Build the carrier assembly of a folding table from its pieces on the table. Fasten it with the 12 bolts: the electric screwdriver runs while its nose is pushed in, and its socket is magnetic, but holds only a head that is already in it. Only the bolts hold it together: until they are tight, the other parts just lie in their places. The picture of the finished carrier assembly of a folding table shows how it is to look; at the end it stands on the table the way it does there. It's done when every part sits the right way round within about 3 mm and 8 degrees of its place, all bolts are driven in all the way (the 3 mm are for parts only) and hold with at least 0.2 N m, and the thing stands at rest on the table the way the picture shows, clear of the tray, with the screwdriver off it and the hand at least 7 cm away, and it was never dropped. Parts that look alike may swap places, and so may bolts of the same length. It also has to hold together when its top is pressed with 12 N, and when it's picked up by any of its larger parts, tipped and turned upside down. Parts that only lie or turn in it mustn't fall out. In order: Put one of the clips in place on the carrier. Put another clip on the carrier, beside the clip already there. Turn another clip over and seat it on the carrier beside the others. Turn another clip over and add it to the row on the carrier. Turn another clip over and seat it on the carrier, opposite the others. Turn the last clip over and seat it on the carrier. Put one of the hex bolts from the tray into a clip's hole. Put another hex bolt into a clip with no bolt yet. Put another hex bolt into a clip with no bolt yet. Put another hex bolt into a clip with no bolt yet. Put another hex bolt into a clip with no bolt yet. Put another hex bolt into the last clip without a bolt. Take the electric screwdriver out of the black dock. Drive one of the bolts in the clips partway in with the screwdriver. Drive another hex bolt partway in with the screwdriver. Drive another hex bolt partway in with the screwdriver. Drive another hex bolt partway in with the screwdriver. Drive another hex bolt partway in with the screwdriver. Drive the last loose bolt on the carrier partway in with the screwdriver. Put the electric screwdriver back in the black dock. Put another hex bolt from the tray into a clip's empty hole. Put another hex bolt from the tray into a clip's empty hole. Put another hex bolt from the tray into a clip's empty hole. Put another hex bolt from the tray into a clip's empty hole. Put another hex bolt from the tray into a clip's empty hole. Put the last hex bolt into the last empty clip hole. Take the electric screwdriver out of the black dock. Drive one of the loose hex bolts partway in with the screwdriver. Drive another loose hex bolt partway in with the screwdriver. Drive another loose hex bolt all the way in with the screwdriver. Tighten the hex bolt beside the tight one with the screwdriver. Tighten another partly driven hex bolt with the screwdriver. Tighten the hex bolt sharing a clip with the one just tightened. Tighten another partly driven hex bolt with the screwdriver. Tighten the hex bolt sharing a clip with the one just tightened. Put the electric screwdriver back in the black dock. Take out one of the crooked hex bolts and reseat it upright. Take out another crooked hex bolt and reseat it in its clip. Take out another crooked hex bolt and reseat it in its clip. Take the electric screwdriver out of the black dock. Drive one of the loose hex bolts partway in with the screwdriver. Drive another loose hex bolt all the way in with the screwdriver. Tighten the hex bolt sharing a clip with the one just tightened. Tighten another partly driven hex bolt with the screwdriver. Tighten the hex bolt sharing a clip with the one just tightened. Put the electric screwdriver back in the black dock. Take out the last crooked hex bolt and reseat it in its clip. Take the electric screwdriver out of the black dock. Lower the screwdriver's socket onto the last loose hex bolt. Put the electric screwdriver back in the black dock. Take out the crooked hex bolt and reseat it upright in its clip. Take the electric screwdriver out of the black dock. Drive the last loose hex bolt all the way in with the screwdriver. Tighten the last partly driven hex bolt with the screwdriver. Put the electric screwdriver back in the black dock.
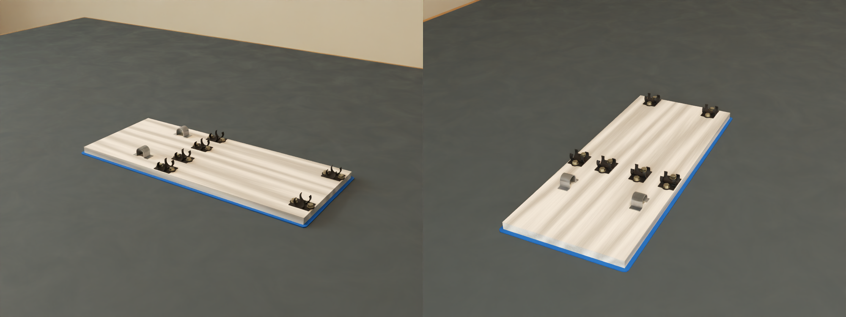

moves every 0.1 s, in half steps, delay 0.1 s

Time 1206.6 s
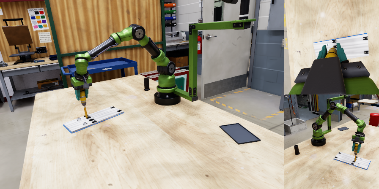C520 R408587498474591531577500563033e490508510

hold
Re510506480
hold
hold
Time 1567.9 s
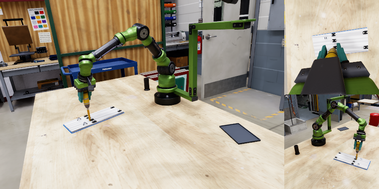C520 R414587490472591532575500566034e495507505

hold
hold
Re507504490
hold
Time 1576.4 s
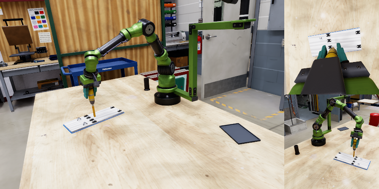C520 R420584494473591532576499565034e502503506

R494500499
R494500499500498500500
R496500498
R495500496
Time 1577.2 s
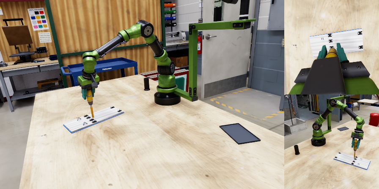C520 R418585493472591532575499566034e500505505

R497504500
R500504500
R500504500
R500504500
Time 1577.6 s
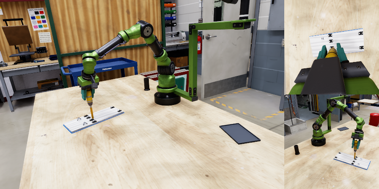C520 R418586493472591532575499566034e500505505

R500506500
R500506500
R500506500
R500506500
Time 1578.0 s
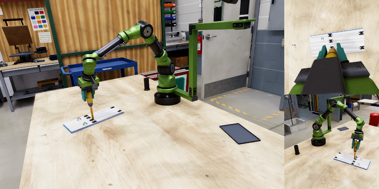C520 R418587493473591532575499566034e499505504

hold
R500506500
hold
hold
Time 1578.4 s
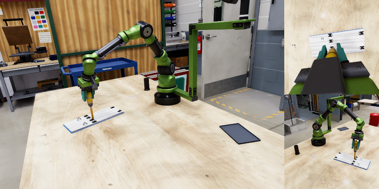C520 R418587493473591532575499566034e499505504

R500502500
hold
hold
hold
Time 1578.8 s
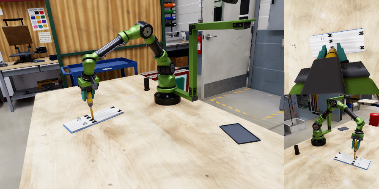C520 R418587493473591532575499566034e499505504

hold
hold
hold
hold
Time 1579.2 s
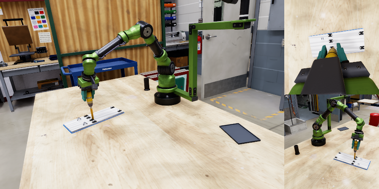C520 R418587493473591532575499566034e499505504

hold
hold
hold
hold
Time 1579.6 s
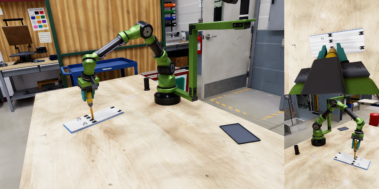C520 R418587493473591532575499566034e499505504

hold
hold
hold
hold
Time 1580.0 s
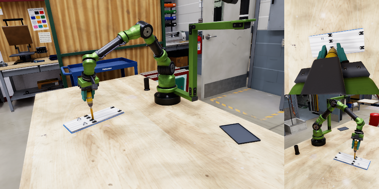C520 R418587493473591532575499566034e499505504

R500506500
R500508500
R502510499
R502510499
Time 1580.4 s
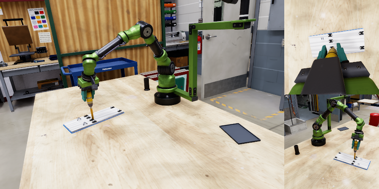C520 R418587493473591532575499566034e499506504

hold
R500508500
hold
hold
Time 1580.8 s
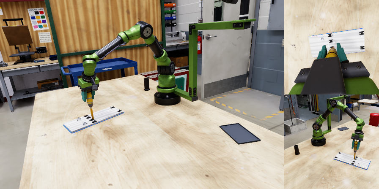C520 R418588493473591532575499566034e499506504

hold
R503508500
hold
R500508500
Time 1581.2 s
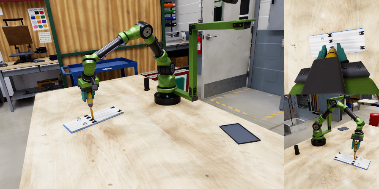C520 R418588493472591532575499566034e499505504

R500508500
hold
hold
hold
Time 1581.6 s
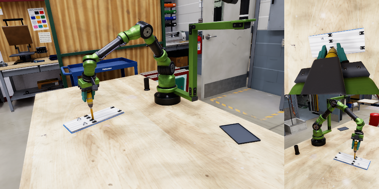C520 R418588493472591532574499567034e499505504

hold
hold
R501508502
R501506502
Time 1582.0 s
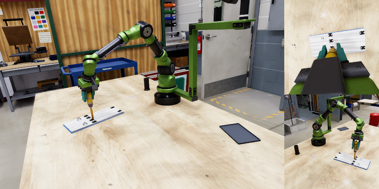C520 R418588493472591531575500566033e499505504

R501504502
R501502502
R501500502
R501500502
hold
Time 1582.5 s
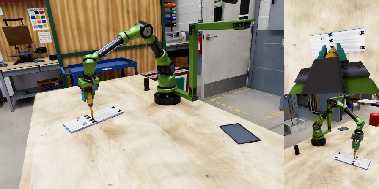C520 R418587493472591531575500566033e499505504

hold
hold
hold
hold
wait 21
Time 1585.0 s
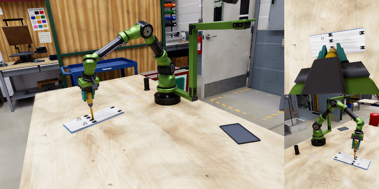C520 R418587493472591531575500566033e500505504

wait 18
R501502502500500500500
R504502505500500503500
R507502507496500505500
R510502510493500510500
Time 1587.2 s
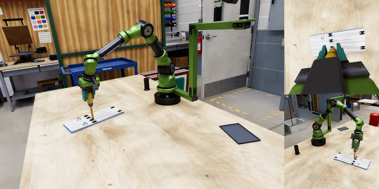C520 R418587494470591529575503566033e501504506

R514502512489500513500
R516504515489500515500
R518504514489500515500
R516504515489500515500
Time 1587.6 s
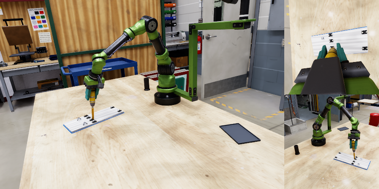C520 R422588496459589521573518566033e508498511

R516506515488500514500
R516508515488502514500
R516508515489502515500
R515508514491500514500
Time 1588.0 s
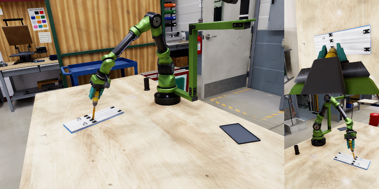C520 R425589499448585512570534563033e514494515

R513508511491500511500
R509508509495502506500
R504504505498502501500
R502500503500500500500
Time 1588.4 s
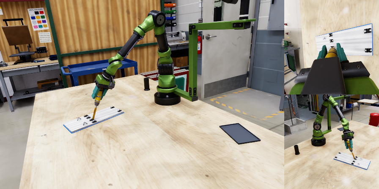C520 R427589501443582507568542560033e517493517

R501494502
R500486500
R499480498
R499478498
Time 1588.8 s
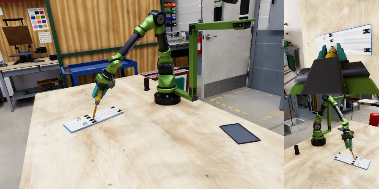C520 R427587501443582507568541561033e518492518

R499484498
R500490500
R500496500
hold
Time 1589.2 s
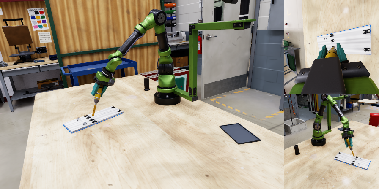C520 R427585501443582507568542561033e518492520

hold
hold
Re508504484
hold
hold
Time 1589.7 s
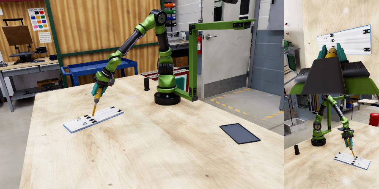C520 R427585501443582507568542561033e519492518

hold
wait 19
R500494500
R500486500
R501474502e503490528
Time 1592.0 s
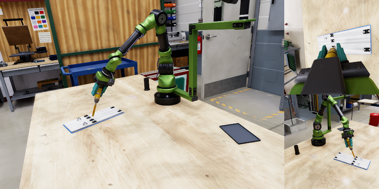C520 R427585501443582507568542561033e520492519

R502464503
R501464519
R504472536500500497500
R507482564504502495500
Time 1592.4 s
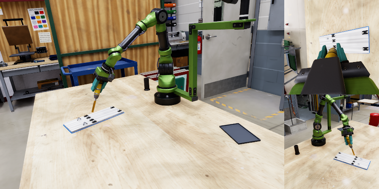C520 R428578504443582507568541561033e521489527

R511486586505502494500
R514486601504502492500
R516486607503502490500
R517486609504504492500
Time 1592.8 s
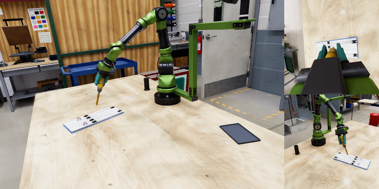C520 R430575523448585510571536561033e524487543

R520484606504506492500
R525484603504506492500
R525486600503508490500
R529486598503510490500
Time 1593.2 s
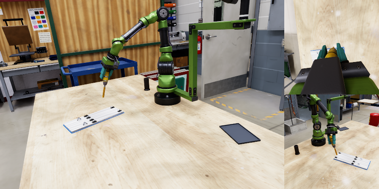C520 R435572545453587514575530559033e530489560

R531484594503512490500
R534484591503514490500
R534486589503516490500
R539488585503518490500e532510524
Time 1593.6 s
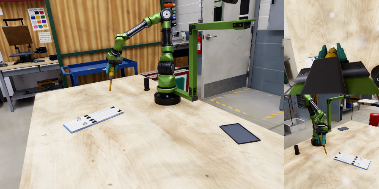C520 R442569566462590520582523553033e537491568

R544488582505520489500
R549486578505522489500
R554486575503524490500
R558486569503526490500e534508503
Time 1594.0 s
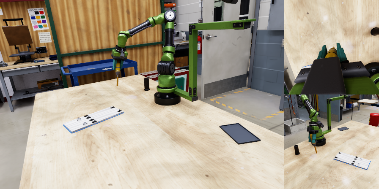C520 R452566583472592527590516540033e544493570

R558484567504528492500
R563484563504530492500
R566484561503532490500
R569486558505532489500e522502486
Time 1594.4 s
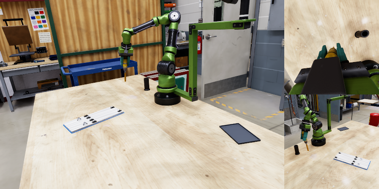C520 R465563597484593533597510521033e551494569

R571486554506534491500
R573486553505536494500
R572488552505536494500
R564488545505532494500e510498483
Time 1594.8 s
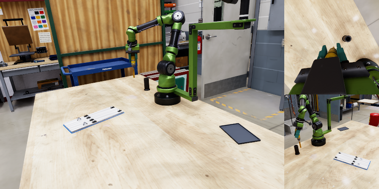C520 R481561609498592538600504496033e556494565

R552490534505526494500
R535498521504518495500
R519506513
R508510504500504500500
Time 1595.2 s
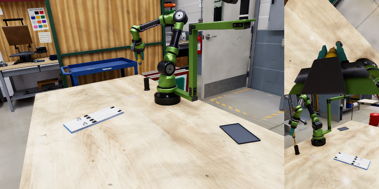C520 R491560616508591541598500479033e557494563

R501510502500502500500
R500506500
hold
hold
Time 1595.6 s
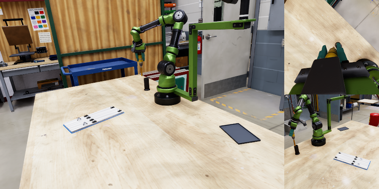C520 R491562616509591541598500478033e556494563

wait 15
R502500499
R508500497
R516500495
R524500495
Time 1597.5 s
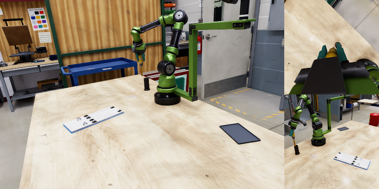C520 R492562616509591541598500478033e558495562

R527502493
R525502494
R521502495
R515506497e517510503
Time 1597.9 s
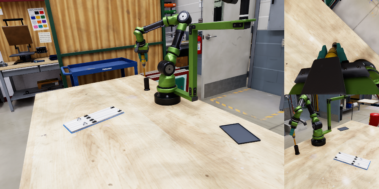C520 R498563615509591541598500479033e564497561

R508514497
R502524499
R500538500
R500550500
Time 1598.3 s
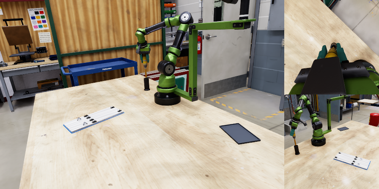C520 R499567614509591541598500478033e564497563

R499554498
R499552498e486498515
R499546498
R500536500
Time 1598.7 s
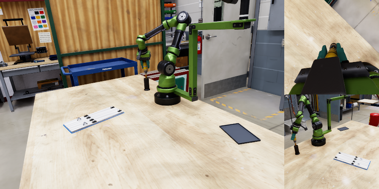C520 R499578614509591541598500478033e561497565

R500524500
R500514500
R500510500
R500512500
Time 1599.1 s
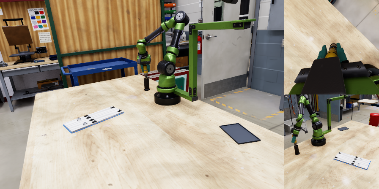C520 R499583614509591541598500478033e559496566

R500512500
R500512500
R500512500
R499512498
